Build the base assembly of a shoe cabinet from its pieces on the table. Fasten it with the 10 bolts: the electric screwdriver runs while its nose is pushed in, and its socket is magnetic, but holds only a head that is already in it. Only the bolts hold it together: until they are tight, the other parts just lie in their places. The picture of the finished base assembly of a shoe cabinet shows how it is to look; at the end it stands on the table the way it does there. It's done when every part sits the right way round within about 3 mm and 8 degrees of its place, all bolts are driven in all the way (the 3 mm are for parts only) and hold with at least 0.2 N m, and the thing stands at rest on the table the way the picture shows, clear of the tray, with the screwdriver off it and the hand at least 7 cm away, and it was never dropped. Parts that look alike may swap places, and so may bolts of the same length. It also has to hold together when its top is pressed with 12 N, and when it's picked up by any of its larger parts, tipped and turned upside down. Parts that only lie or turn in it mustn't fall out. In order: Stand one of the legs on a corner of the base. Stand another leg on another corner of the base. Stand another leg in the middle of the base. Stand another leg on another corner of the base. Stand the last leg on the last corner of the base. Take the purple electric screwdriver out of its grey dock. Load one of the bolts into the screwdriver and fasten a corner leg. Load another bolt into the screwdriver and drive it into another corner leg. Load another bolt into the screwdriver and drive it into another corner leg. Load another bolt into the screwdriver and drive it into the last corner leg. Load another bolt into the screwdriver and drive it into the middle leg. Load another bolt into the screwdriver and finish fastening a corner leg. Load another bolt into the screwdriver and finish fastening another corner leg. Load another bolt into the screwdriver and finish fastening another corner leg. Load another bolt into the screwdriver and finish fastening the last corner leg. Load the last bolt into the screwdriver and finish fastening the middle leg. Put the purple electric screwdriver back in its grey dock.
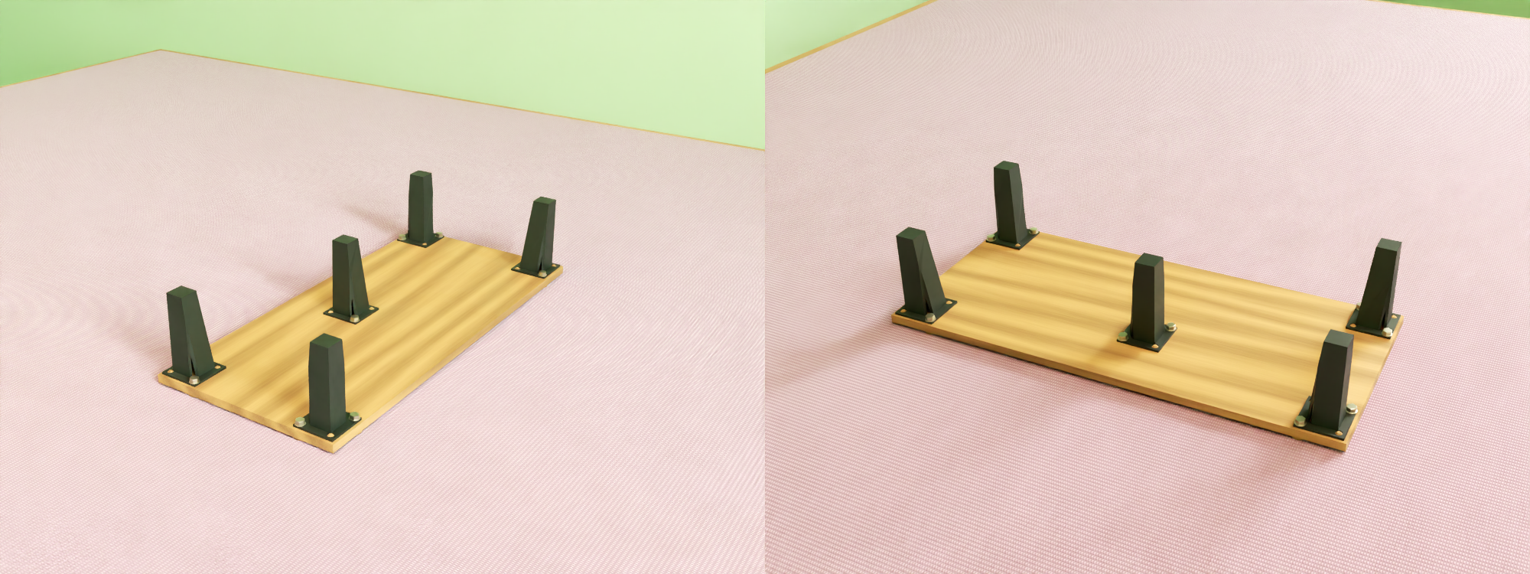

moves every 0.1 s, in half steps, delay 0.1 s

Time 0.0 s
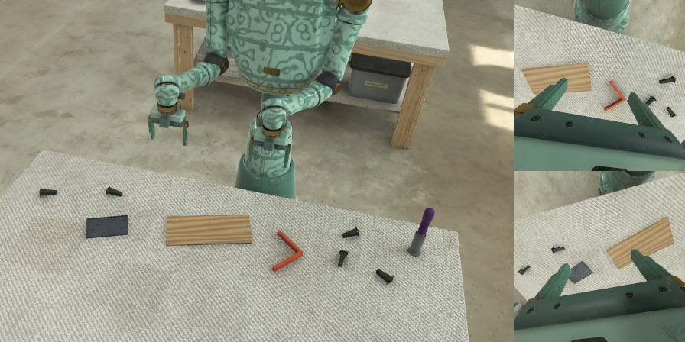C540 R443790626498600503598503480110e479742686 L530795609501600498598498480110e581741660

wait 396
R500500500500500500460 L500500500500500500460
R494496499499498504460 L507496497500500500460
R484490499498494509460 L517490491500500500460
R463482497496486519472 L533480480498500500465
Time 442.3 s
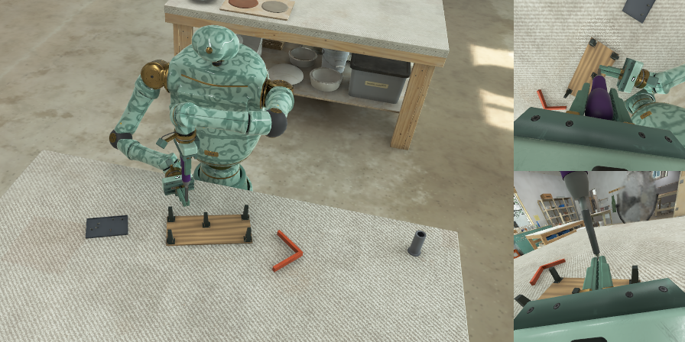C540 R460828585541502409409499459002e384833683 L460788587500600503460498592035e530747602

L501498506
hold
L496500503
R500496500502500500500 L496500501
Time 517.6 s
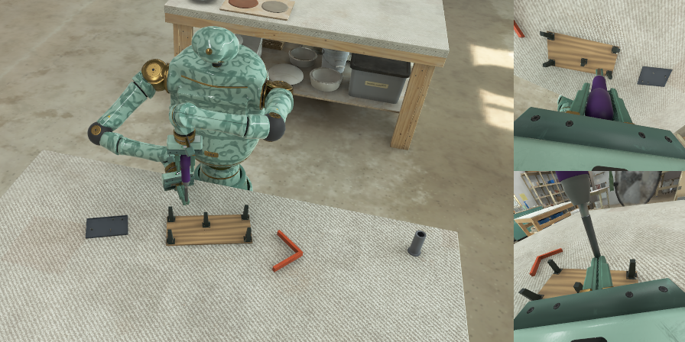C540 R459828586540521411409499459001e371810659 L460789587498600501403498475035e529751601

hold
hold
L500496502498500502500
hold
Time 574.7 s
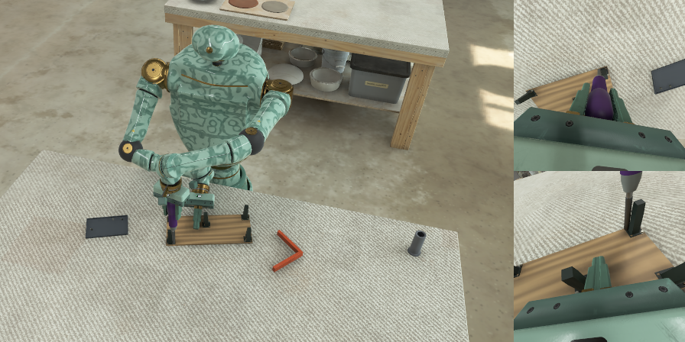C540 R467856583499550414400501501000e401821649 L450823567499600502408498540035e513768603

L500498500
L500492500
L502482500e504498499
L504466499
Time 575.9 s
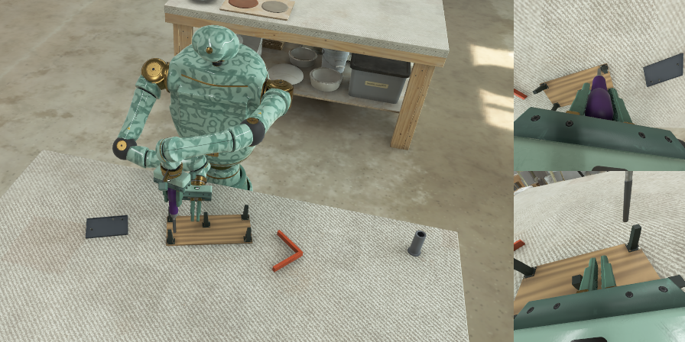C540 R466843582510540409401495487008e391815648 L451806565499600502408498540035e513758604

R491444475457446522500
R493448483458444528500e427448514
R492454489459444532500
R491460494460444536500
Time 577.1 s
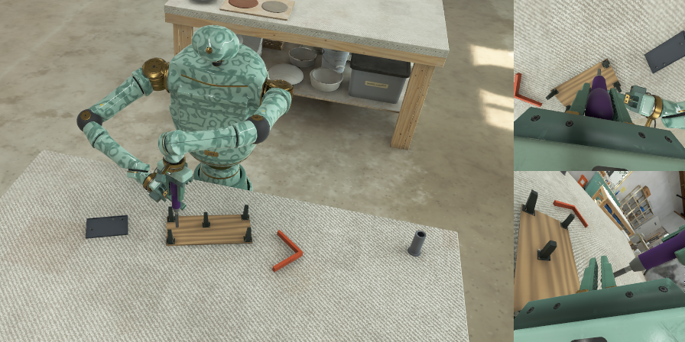C540 R457827581582531453506412453008e362798661 L454799569500600502426499567035e520751603

R447528512475456562500 L529442556502556500500
R441534513479456561500 L526450554502544500500
R433536511483458560500 L519460545502528502500
R427538512485458560500 L512474532502514502500
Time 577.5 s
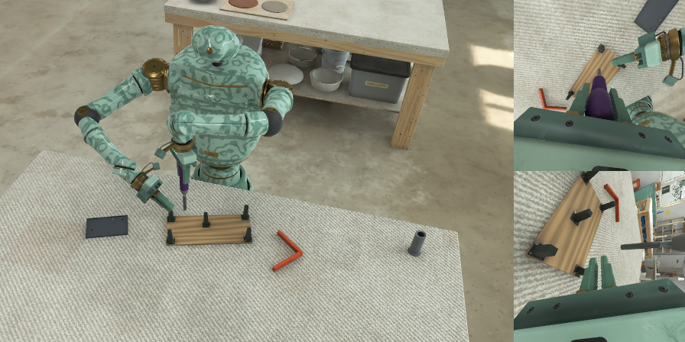C540 R447833584576557468551418476008e360792659 L460789579501600502454499589035e527745602

R419538513489460559500 L505486517502506500500
R411536513493460558500 L501494506500502500500
R407534511496462556500
R404532510498462555500
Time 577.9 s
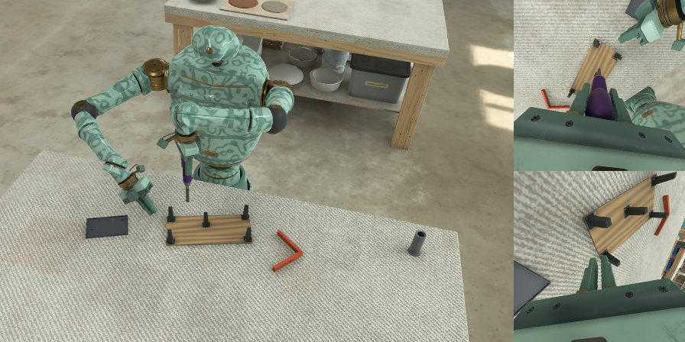C540 R427843587550585483587451506008e359784657 L461786583500600502460498592035e530744603

R398528509504464556500
R396522509508466553500
R406516509509470549500e509472482
R418514509510476543500
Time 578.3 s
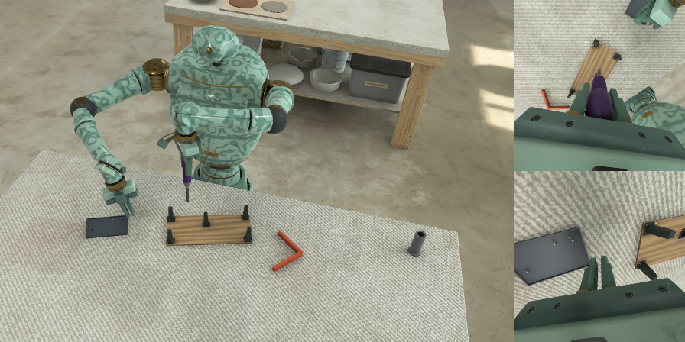C540 R408848589521598493594482527008e360780655 L461786583500600502460498592035e530744603

R440508507510484531500
R462504505506490519500
R482502503502494510500
R494500503
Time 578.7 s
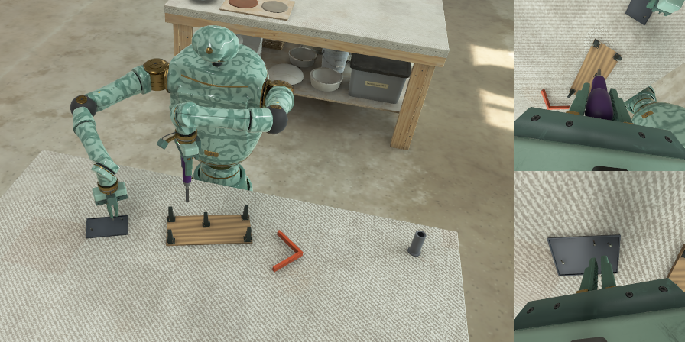C540 R394850590498600500592501540008e361777653 L461786583500600502460498592035e530744603

hold
hold
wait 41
R500502502500500500505
R501508504500502500500
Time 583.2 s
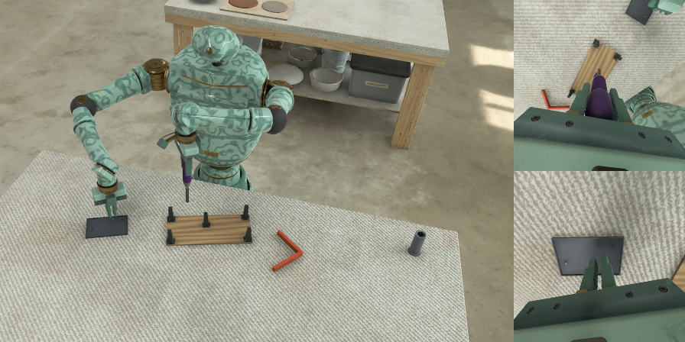C540 R393851590497600501591503540008e361777652 L461786583500600502460498592035e530744603

R499518506500504500500
R500526508500504500497
R498532509500504500500
R498532509500504500500
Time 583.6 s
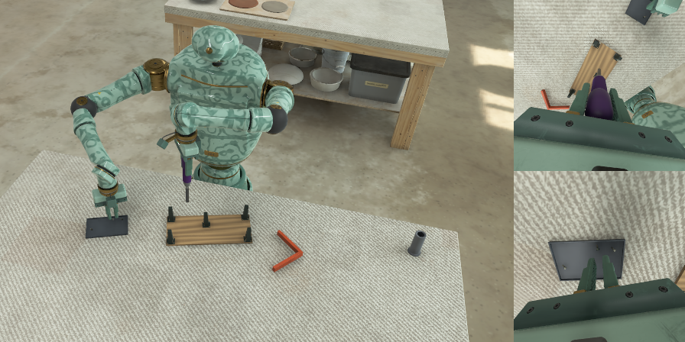C540 R393855592497600501592503538010e362780653 L461786583500600502460498592035e530744603

R497528507
R499518504
R500508502
R500502500
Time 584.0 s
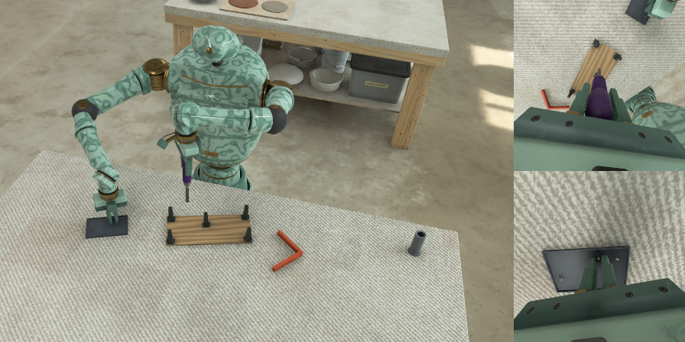C540 R392861593497600501593502537010e362782653 L461786583500600502460498592035e530744603

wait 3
R500502502
hold
hold
R500500502500500500497
hold
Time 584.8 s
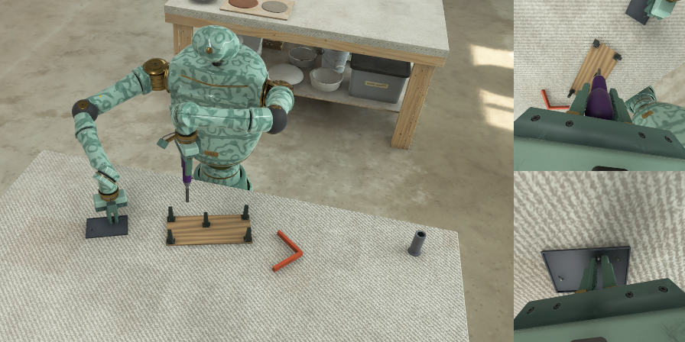C540 R392861592497600501593503537006e362782653 L461786583500600502460498592035e530744603

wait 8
R500494500
R502488498
R502484487
R502486479
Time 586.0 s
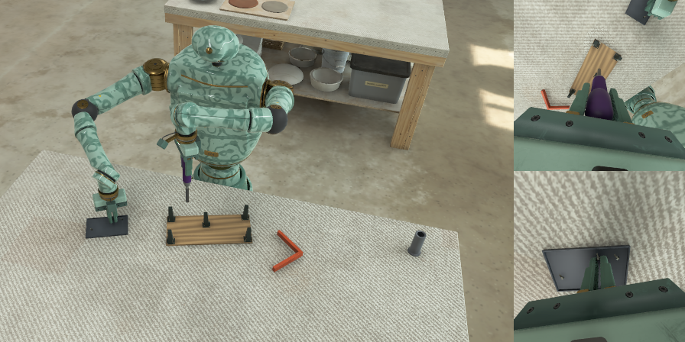C540 R392859591497600501593503537006e362781653 L461786583500600502460498592035e530744603

R503498481
R502508489
R499512496
R498508500500500500504
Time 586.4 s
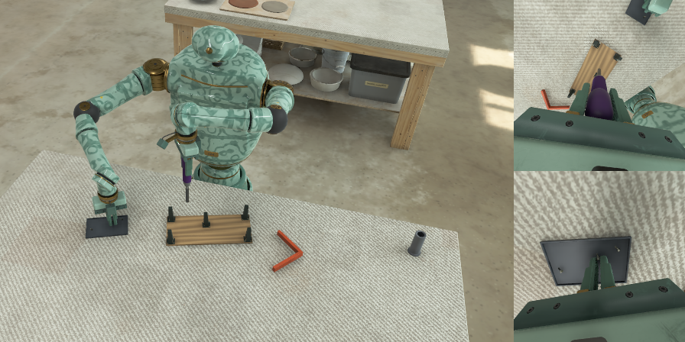C540 R393860588497600501593503537006e364782650 L461786583500600502460498592035e530744603

hold
hold
R500492500
R500486500
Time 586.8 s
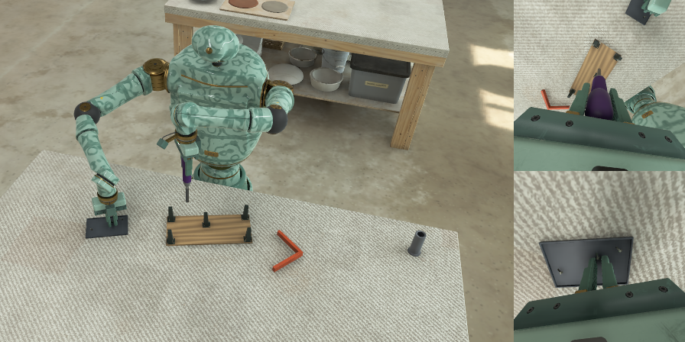C540 R392861589497600502593502537010e364783650 L461786583500600502460498592035e530744603

R502476502
R502466502498500500497
R500462500500500500508
R500466502
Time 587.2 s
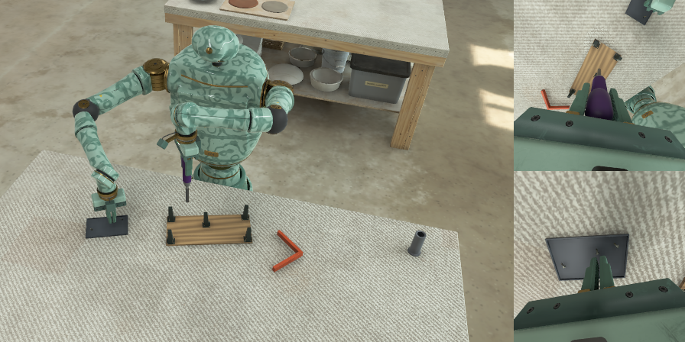C540 R393854588497600501593503537008e363779651 L461786583500600502460498592035e530744603

R500474500
R500484502
hold
hold
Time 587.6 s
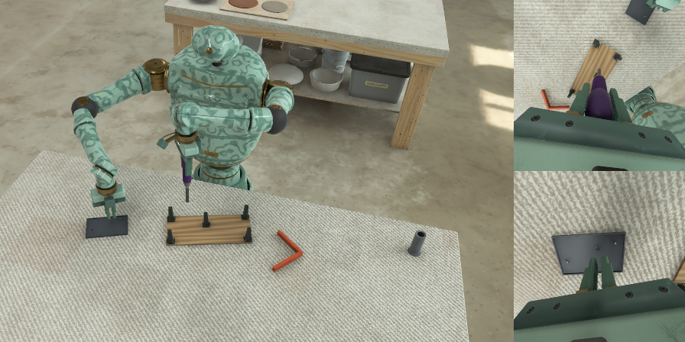C540 R392851588497600502593502537008e363777651 L461786583500600502460498592035e530744603

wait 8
R500498502498496500500
R500496502500486500500
R500498502500470500500
R500498502500452500500
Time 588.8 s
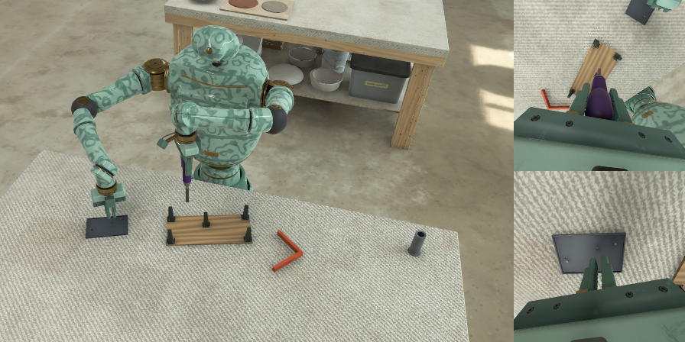C540 R392850589497600501591502541008e362778651 L461786583500600502460498592035e530744603

R499500504500436500500e498502502
R497500507502424498500
R499498506500418498500
R499498506500416498500
